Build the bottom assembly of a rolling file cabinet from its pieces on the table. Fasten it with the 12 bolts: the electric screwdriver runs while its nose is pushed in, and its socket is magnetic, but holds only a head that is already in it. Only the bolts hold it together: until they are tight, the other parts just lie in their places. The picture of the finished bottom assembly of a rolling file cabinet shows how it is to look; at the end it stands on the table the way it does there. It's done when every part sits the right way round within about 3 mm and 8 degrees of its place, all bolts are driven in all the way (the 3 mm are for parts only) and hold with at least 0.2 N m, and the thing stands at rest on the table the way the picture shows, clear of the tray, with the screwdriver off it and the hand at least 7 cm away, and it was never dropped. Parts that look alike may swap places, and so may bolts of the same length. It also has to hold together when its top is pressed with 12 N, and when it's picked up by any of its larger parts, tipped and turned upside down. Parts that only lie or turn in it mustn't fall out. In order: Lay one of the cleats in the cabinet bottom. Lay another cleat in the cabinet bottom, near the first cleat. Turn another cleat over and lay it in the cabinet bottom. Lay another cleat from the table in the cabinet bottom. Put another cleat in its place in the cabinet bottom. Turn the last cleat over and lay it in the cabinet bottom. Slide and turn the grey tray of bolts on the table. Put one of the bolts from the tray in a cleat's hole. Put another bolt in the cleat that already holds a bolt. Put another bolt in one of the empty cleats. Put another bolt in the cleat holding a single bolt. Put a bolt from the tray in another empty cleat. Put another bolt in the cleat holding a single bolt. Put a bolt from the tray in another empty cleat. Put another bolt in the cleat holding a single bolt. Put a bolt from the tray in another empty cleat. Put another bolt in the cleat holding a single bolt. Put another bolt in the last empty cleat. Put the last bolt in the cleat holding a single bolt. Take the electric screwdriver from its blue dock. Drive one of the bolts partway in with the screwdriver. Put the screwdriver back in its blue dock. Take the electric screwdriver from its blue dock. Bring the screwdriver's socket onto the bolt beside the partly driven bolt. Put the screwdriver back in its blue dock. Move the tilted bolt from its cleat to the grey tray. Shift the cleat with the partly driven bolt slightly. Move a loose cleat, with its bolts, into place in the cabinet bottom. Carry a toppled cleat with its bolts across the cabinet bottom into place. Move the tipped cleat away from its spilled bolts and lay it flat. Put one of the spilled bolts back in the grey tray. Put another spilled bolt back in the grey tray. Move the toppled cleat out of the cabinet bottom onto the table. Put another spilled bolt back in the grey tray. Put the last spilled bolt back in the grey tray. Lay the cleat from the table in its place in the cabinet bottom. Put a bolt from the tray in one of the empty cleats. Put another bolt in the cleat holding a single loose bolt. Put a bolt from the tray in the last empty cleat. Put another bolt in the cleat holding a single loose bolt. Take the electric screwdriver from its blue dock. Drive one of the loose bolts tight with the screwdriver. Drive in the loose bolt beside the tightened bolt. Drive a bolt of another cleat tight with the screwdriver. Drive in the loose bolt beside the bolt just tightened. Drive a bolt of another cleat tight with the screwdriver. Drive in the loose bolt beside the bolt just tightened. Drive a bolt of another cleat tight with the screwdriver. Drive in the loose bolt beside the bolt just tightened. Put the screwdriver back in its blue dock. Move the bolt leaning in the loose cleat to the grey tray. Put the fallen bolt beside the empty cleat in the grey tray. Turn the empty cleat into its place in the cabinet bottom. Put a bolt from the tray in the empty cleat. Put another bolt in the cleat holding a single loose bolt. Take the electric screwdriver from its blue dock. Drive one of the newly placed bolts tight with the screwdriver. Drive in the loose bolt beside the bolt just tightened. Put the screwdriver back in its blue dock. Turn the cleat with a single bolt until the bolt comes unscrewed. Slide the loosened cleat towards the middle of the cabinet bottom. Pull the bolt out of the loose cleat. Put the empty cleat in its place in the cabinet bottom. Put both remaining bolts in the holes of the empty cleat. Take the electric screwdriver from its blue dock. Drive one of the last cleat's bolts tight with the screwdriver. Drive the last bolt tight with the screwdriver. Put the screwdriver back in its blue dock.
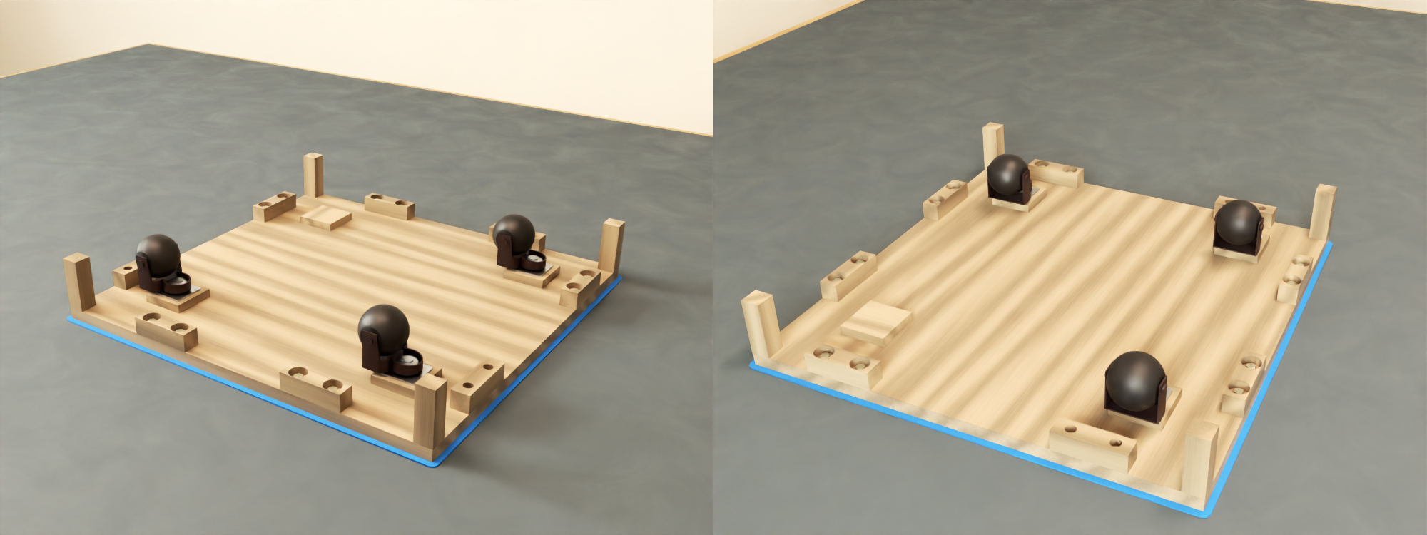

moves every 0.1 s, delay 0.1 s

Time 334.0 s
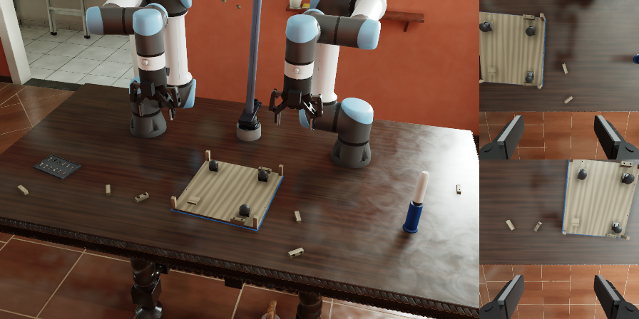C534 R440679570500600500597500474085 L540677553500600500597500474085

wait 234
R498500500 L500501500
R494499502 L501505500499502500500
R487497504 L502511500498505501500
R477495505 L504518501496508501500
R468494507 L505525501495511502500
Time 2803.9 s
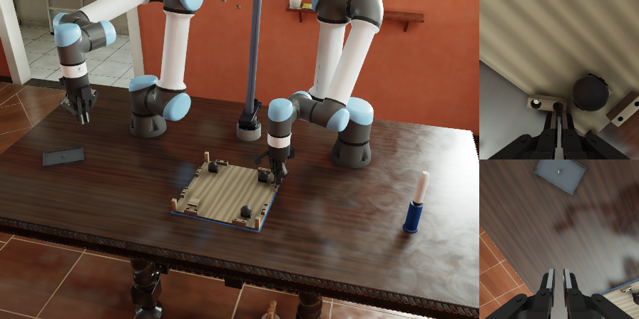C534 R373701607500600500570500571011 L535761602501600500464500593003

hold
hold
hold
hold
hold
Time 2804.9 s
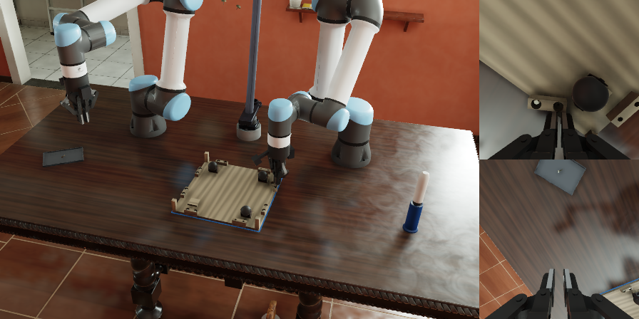C534 R373701607500600500570500571011 L535761602501600500464500593003

hold
hold
hold
hold
hold
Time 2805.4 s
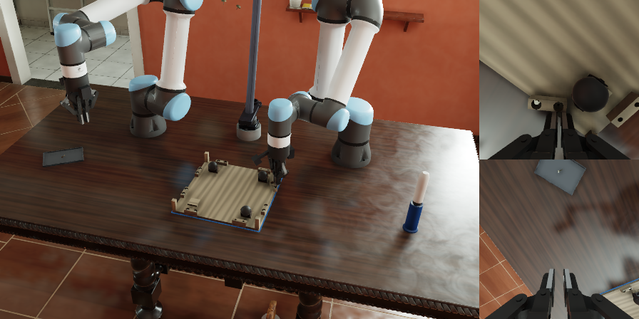C534 R373701607500600500570500571011 L535761602501600500464500593003

hold
hold
hold
hold
hold
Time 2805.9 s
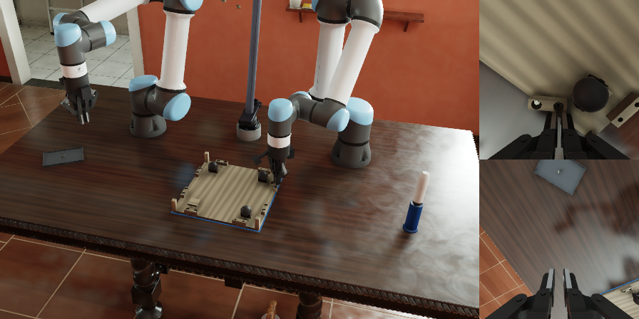C534 R373701607500600500570500571011 L535761602501600500464500593003

hold
hold
hold
hold
hold
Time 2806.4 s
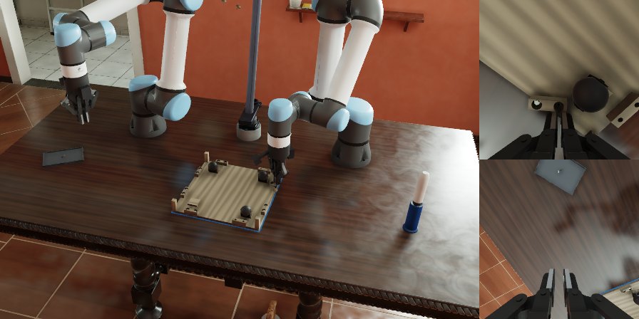C534 R373701607500600500570500571011 L535761602501600500464500593004

hold
hold
hold
hold
hold
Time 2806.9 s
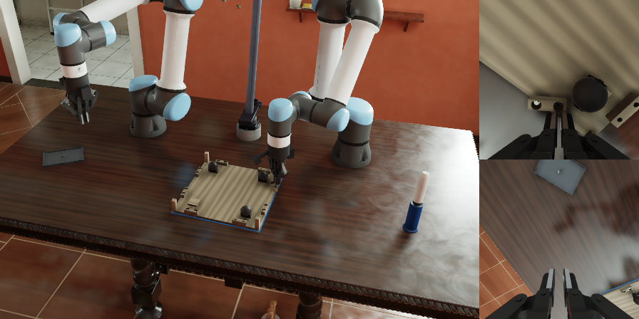C534 R373701607500600500570500571011 L535761602501600500464500593004

hold
hold
L500500499
hold
hold
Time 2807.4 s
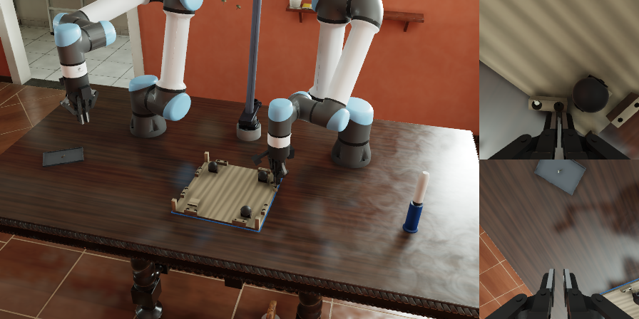C534 R373701607500600500570500571011 L535761602501600500464500593003

hold
L500500501500499500500
L499500501500498500500
L499501501500498500500
L499501501500498501500
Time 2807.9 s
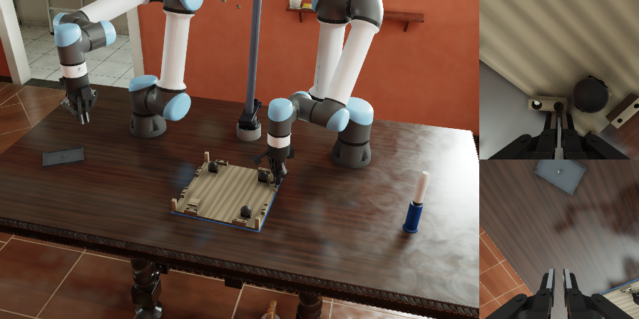C534 R373701607500600500570500571011 L534761602501600500462500593003

L499500501500498501500
L498500500500498500500
L498500500500498500500
L498500500500498500500
L498500500500498500500
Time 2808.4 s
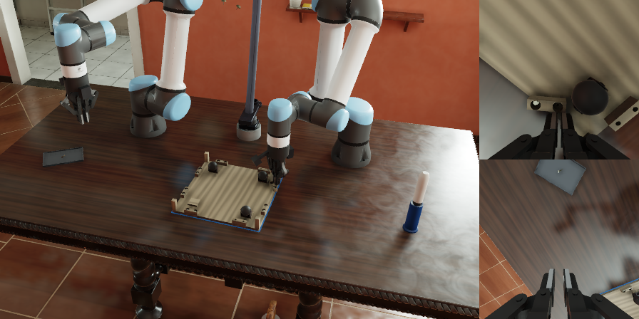C534 R373701607500600500570500571011 L534761602501600500459500591003

L497500500500498500500
L497500500500498501500
L497500500500498501500
L496499500500498501500
L496499500500498501500
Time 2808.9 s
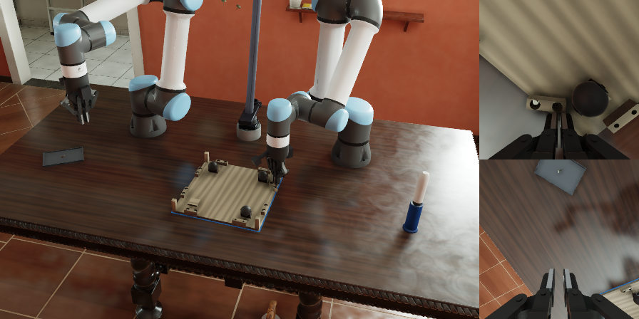C534 R373701607500600500570500571011 L534761602501600501456500590003

L496499499499497501500
L496499499
L496499499500498501500
L495499499500498501500
L495499499500498502500
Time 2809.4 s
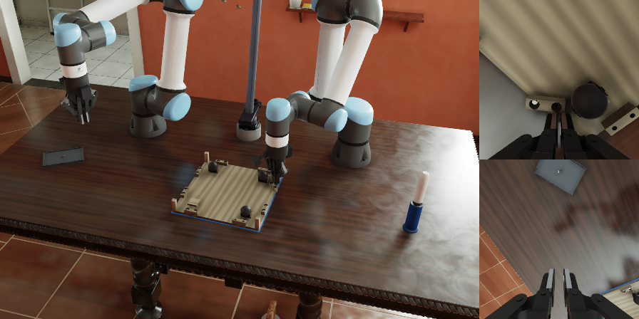C534 R373701607500600500570500571011 L533761603502600501452500588003

L495499499499498502500
L495499499499497501500
L495499498
L495499498
L495499498499499502500
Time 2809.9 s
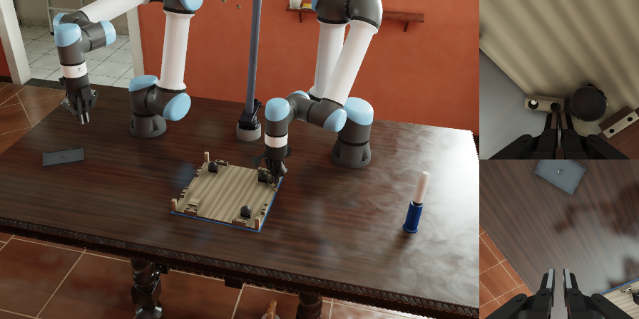C534 R373701607500600500570500571011 L533761603502600501449500586003

L496499498
hold
hold
hold
hold
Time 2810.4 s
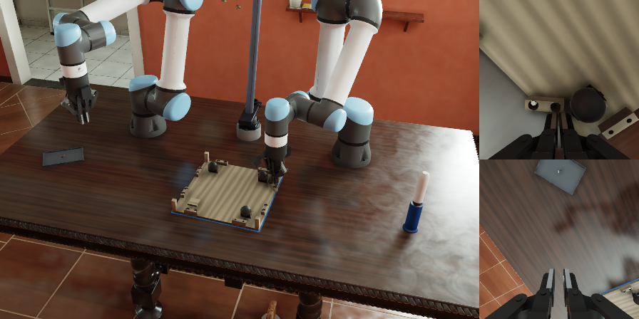C534 R373701607500600500570500571011 L532761603501600500448500586003

hold
hold
L497499499500500501500
hold
hold
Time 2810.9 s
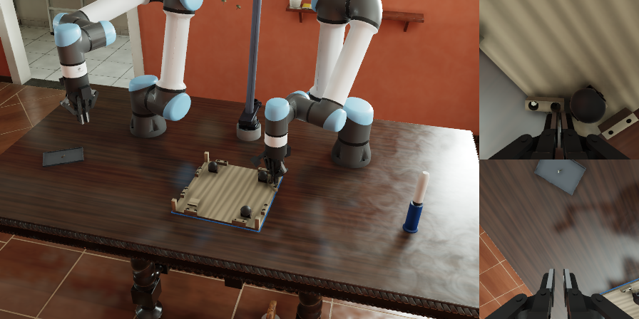C534 R373701607500600500570500571011 L532761603502600501448500586003

hold
hold
hold
hold
hold
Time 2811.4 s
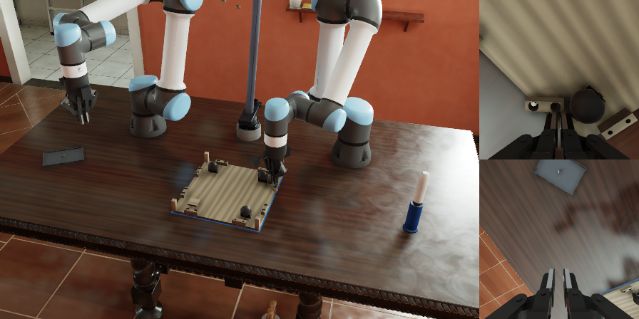C534 R373701607500600500570500571011 L532761603501600501448500586003

hold
hold
hold
hold
L499500499
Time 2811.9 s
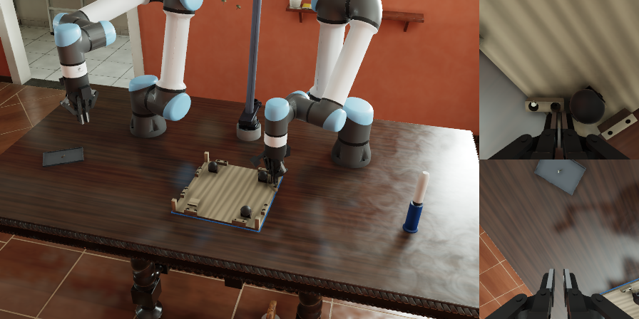C534 R373701607500600500570500571011 L532761603501600501448500586003

hold
hold
hold
hold
hold
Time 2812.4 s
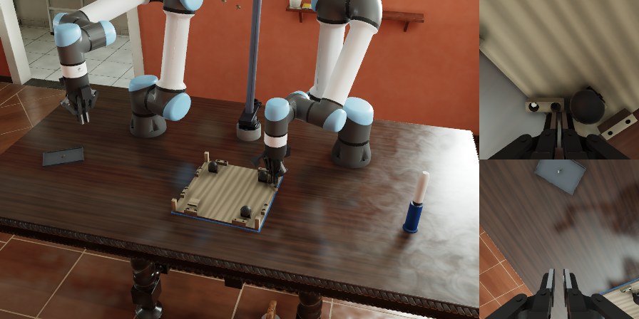C534 R373701607500600500570500571011 L532761603501600501449500586003

hold
hold
hold
hold
hold
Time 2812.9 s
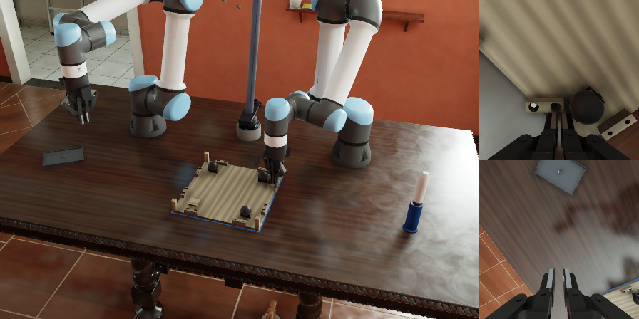C534 R373701607500600500570500571011 L532761603501600501448500586003

hold
hold
hold
hold
hold
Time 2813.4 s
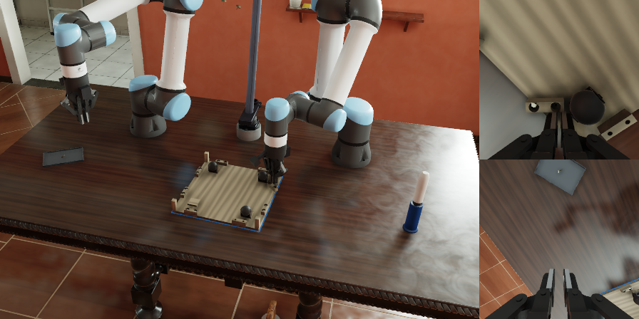C534 R373701607500600500570500571011 L532761603501600501448500586003

hold
hold
hold
hold
hold
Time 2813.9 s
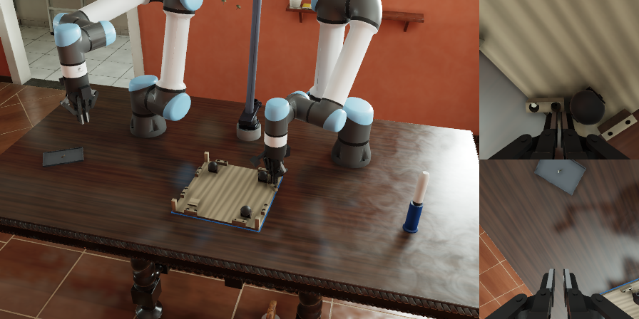C534 R373701607500600500570500571011 L532761603501600500448500586003

hold
hold
hold
hold
hold
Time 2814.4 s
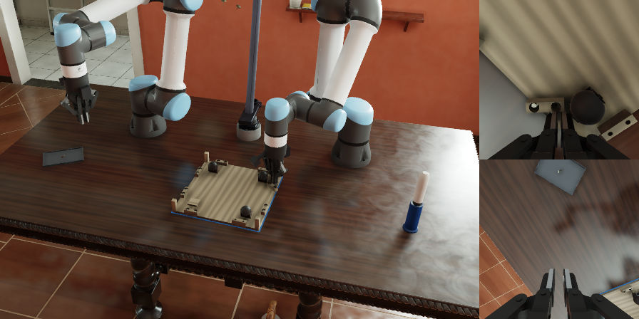C534 R373701607500600500570500571011 L532761602501600500448500586003

hold
hold
hold
hold
hold
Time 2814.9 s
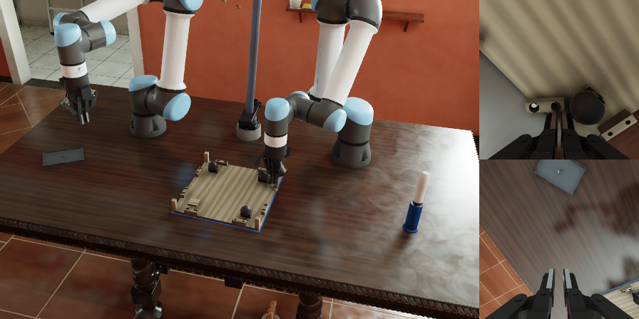C534 R373701607500600500570500571011 L532761602501600500448500586003

hold
hold
hold
hold
hold
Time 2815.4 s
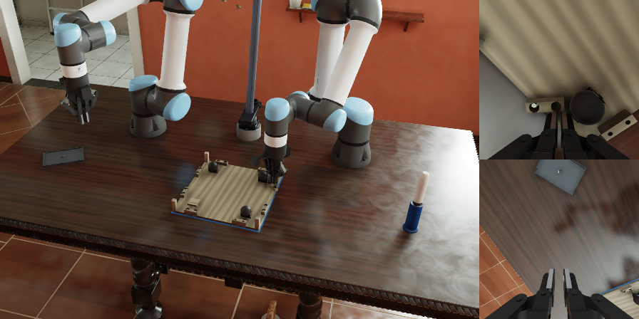C534 R373701607500600500570500571011 L532761603501600500448500586003

hold
hold
hold
hold
hold
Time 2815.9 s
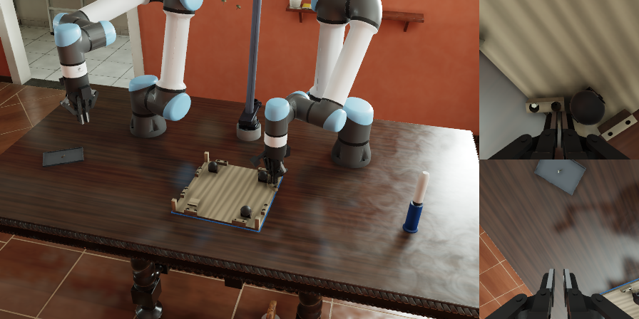C534 R373701607500600500570500571011 L532761603501600500448500586003

hold
hold
hold
hold
hold
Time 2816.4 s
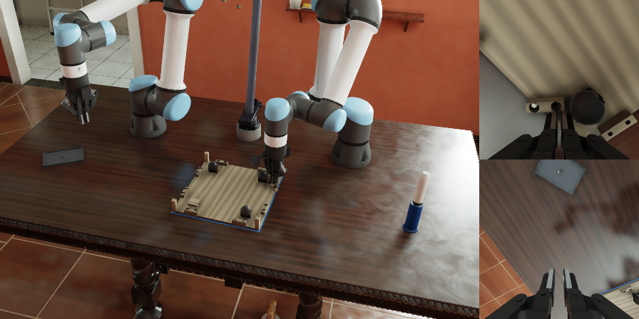C534 R373701607500600500570500571011 L532761603501600500448500586003

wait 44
L501499501
L501498501
L501494501
L501491501
L500490499500501500500
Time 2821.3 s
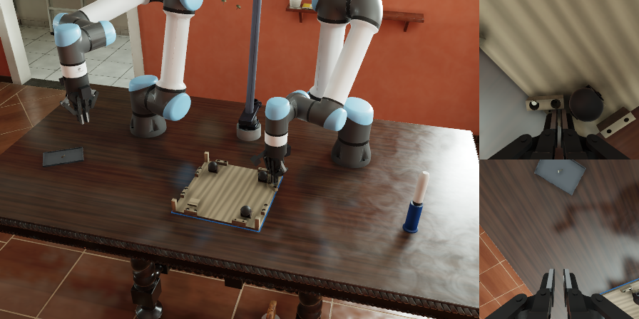C534 R373701607500600500570500571011 L532759603500600500448500586003

L498492496500502500500
L497495492500505500500
L496498489500507500500
L496500488500508500500
L496500488500508501500
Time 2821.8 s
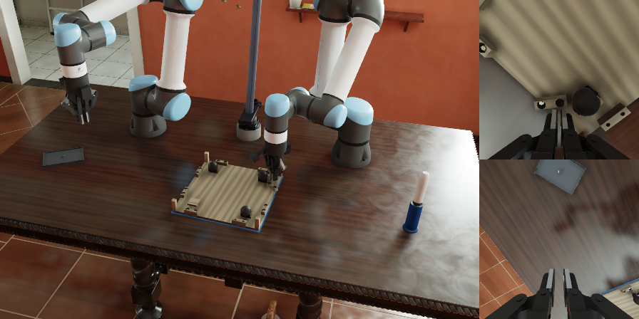C534 R373701607500600500570500571011 L531756599500600500456500590003

L497500490500507501500
L497500493500505500500
hold
L500500499
hold
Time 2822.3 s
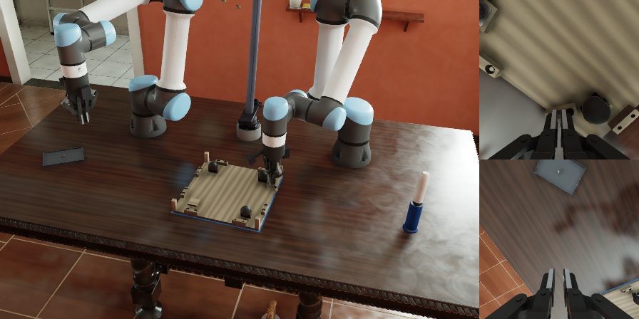C534 R373701607500600500570500571011 L530756595500600501464499593003

hold
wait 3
L500500500500505500520
L500500500500513500500
L500500500500523500500
L500500500500533500500
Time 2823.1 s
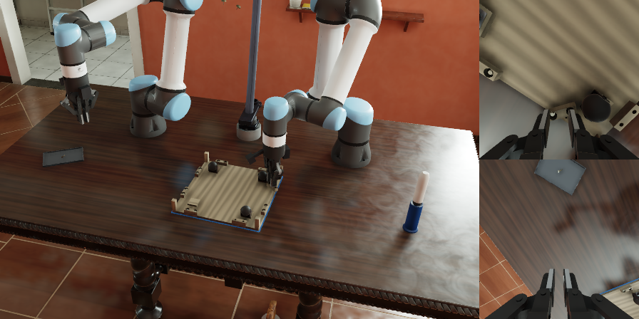C534 R373701607500600500570500571011 L530756595500600501477499597023

L500500500500539500500
L500500500500541500500
L500500500500541500500
L500500500500540500500
L501499500500540500500
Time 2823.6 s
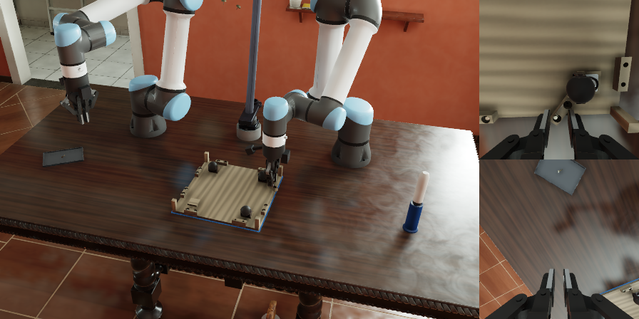C534 R373701607500600500570500571011 L530756595500600501548499588023

L501499500500541500500
L500500499500541500500
L500501499500541500500
L500500500500541500500
L500500500500541500500
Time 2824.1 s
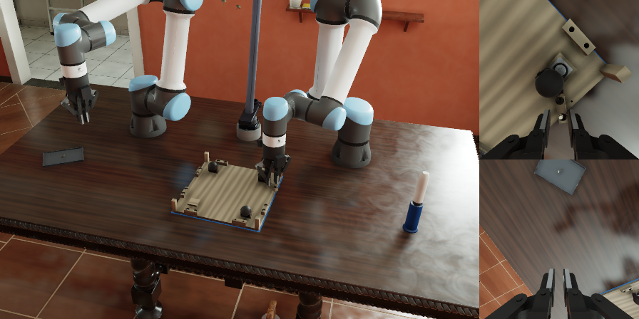C534 R373701607500600500570500571011 L530756595501600501596499529023

L500500500500540500500
L500500500500541500500
L500500500500541500500
L500500500500541500500
L500500500500541500500
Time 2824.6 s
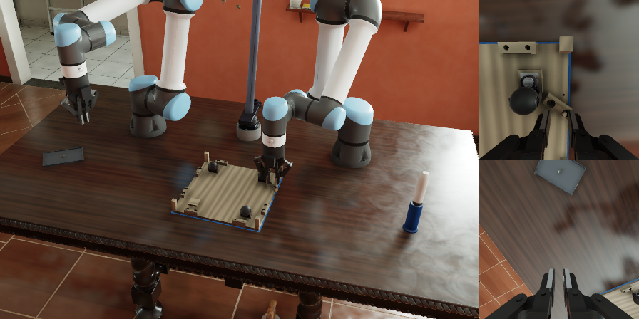C534 R373701607500600500570500571011 L530756595501600501589499454023

L500499500500541500500
L500500500500541500500
L500500500500541500500
L500500500500541500500
L500500500500540500500
